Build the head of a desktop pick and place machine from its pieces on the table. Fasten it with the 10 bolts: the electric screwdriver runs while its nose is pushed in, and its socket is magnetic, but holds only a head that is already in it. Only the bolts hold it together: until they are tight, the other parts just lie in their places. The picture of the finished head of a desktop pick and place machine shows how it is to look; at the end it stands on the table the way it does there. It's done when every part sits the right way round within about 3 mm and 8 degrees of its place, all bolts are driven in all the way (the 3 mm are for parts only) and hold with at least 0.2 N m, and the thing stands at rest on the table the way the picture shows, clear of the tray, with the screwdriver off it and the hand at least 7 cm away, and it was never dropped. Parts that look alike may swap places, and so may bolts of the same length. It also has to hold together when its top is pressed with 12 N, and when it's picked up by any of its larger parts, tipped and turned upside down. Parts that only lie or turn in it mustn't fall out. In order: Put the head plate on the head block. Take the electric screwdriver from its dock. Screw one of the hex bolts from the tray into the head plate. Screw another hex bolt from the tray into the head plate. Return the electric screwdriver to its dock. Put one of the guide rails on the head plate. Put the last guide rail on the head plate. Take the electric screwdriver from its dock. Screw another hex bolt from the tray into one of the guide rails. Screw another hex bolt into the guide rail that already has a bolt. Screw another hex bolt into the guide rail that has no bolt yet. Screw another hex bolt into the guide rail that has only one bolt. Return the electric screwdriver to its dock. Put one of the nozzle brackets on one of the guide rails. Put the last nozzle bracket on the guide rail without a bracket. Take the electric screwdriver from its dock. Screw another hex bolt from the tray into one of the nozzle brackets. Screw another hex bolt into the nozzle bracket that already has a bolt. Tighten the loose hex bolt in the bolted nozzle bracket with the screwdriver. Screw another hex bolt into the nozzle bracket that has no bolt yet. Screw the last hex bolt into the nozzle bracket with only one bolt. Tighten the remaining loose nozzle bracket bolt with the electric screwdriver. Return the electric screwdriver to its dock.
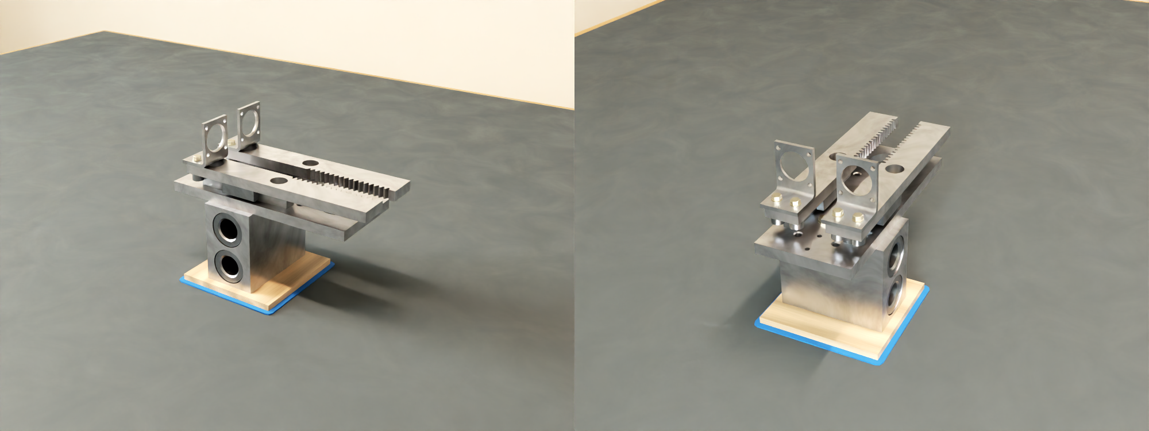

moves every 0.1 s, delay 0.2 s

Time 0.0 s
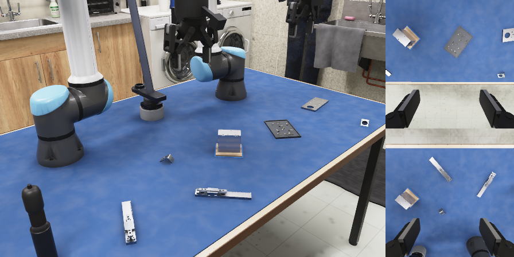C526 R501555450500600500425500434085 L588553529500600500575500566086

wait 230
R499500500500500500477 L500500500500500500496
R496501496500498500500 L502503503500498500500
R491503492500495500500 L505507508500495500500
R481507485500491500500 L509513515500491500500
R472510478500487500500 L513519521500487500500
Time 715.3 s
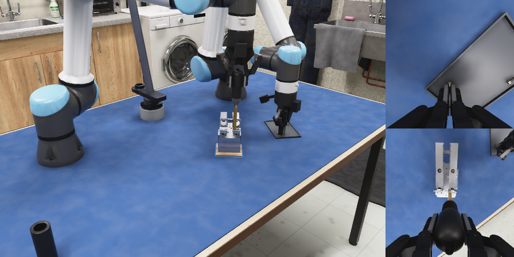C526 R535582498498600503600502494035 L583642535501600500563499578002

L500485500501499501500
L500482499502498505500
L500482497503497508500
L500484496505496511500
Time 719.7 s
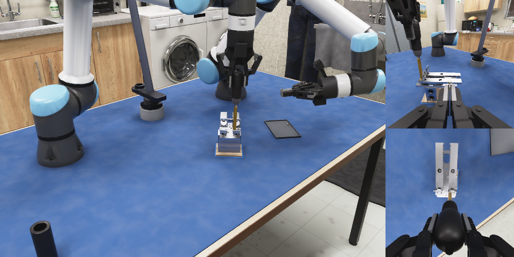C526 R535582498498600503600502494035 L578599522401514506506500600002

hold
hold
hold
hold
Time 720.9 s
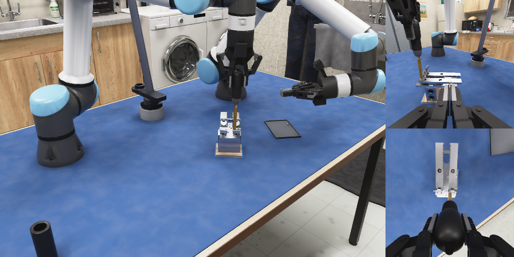C526 R535582498498600503600502494035 L578599522401514506506500600002

hold
hold
hold
hold
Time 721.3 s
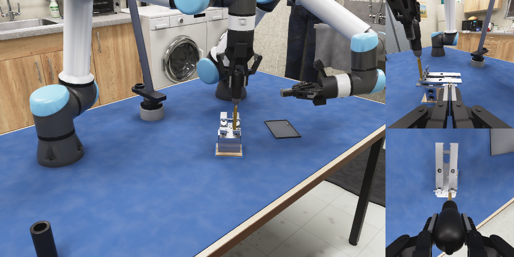C526 R535582498498600503600502494035 L578599522401514506506500600002

hold
hold
hold
R500504500
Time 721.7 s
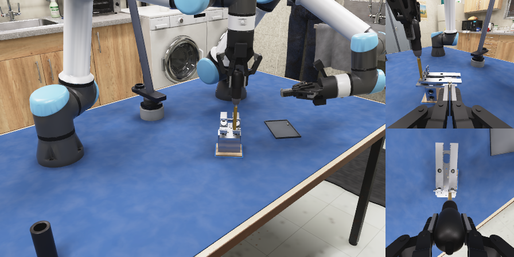C526 R535582498498600503600502494035 L578599522401514506506500600002

R500503500
R500502500
R500502501
R500501501
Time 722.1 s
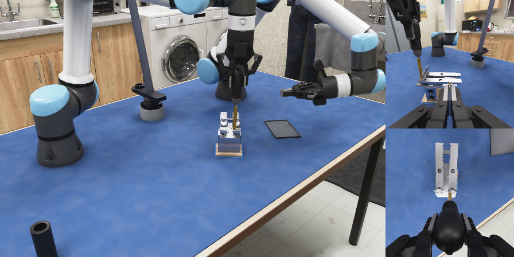C526 R535582498498600503600502494035 L578599522401514506506500600002

R499501500
hold
R500502500
hold
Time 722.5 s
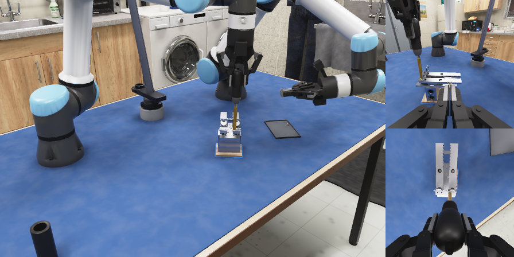C526 R534581498499600503600502494035 L578599522401514506506500600002

hold
hold
hold
hold
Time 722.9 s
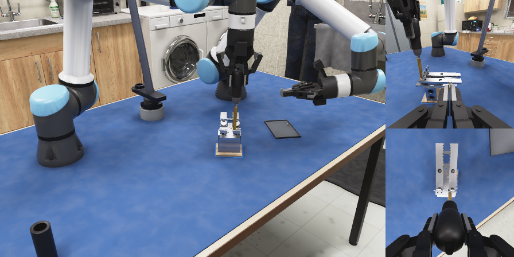C526 R535581498498600503600502494035 L578599522401514506506500600002

hold
hold
R500503500
R500504500
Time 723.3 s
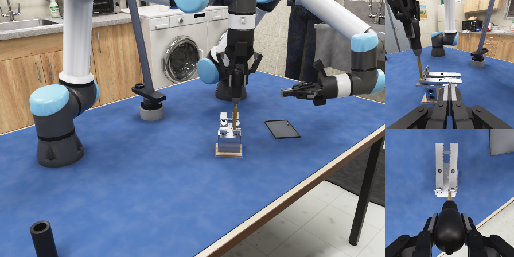C526 R535581498498600503600502494035 L578599522401514506506500600002

hold
R499504501
hold
hold
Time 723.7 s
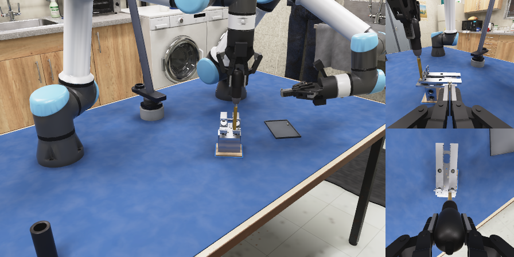C526 R535582498498600503600502495035 L578599522401514506506500600002

hold
hold
R500504500
hold
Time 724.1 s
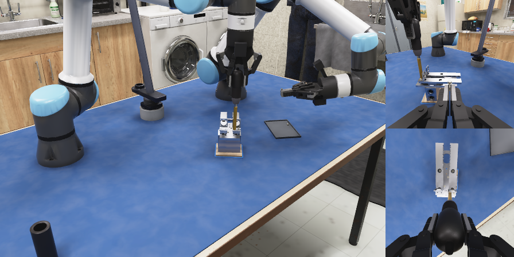C526 R534582498499600502600502494035 L578599522401514506506500600002

R500504500
R500505500
hold
hold
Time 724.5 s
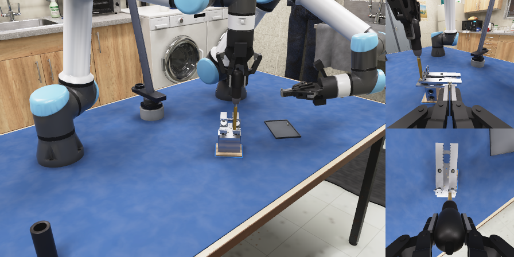C526 R534582498498600503600502494035 L578599522401514506506500600002

hold
R500505501
hold
hold
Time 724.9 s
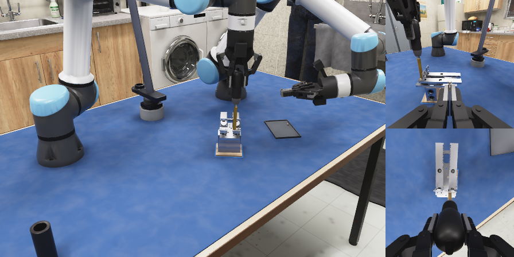C526 R534582498498600503600502494035 L578599522401514506506500600002

hold
hold
hold
hold
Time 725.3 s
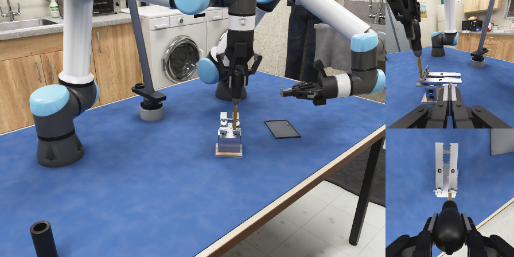C526 R535582498498600502600502494035 L578599522401514506506500600002

hold
hold
hold
hold
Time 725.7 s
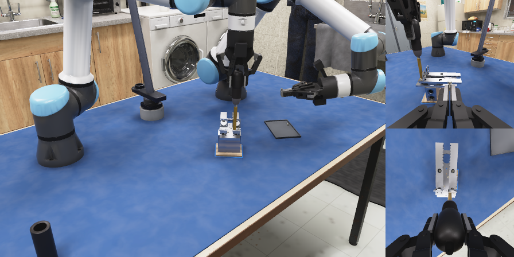C526 R535582498498600502600502494035 L578599522401514506506500600002

hold
hold
hold
hold
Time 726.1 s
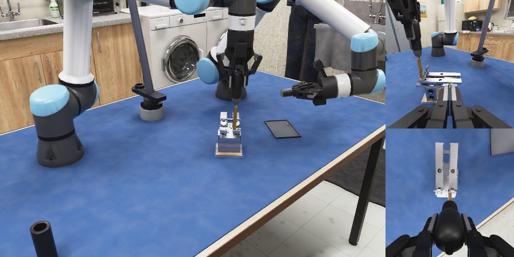C526 R535582498498600502600502494035 L578599522401514506506500600002

hold
hold
hold
hold
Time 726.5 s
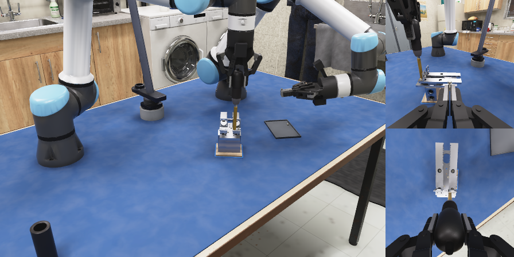C526 R535582498498600502600502494035 L578599522401514506506500600002

hold
hold
hold
hold
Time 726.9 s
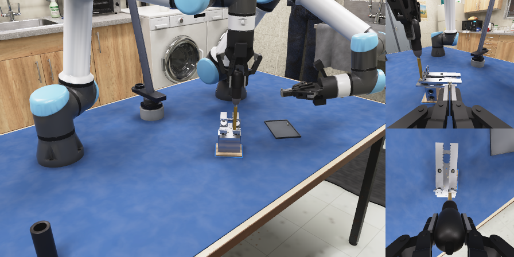C526 R535582498498600502600502494035 L578599522401514506506500600002

R499504500
R499501500
R500498500
R500494500
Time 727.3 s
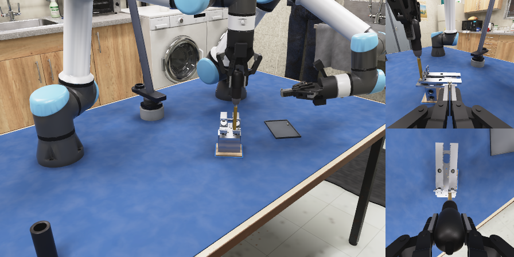C526 R534582498499600503600502494035 L578599522401514506506500600002

R501492500
R503490499
R506492499501500499500
R506496498
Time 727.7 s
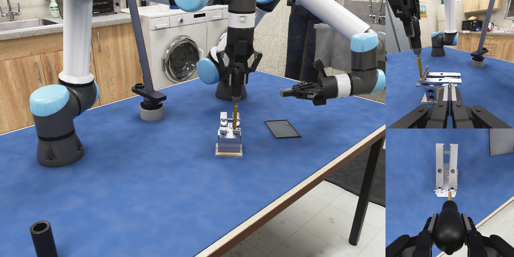C526 R535579498498600503600502494035 L578599522401514506506500600002

R505499498
hold
hold
hold
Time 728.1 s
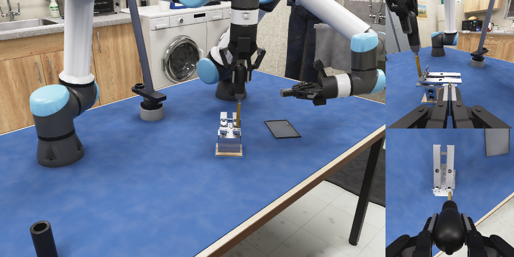C526 R537578498499600504600501494035 L578599522401514506506500600002

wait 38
R501499500
hold
R501501500
R500503500
R500504500
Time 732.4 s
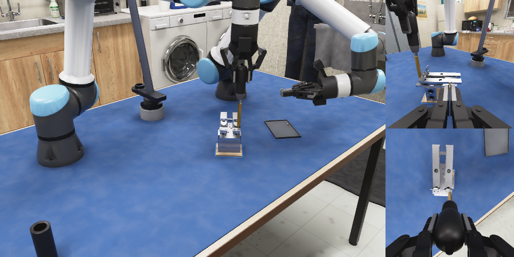C526 R537578498499600504600501494035 L578599522401514506506500600002

R500504500
R500504500
R500503500
R500505500
